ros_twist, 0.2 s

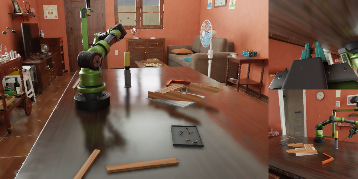R -35 439 108, -32 -41 -85, 78 -63 1, 17. Camera 73 -1130 382, 11 96 -27, 99 -12 -2

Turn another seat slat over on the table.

twist: {linear: {x: 0.032, y: 0.040, z: -0.090}, angular: {x: 0.54, y: -0.42, z: -0.01}}
gripper: {position: 0.000}
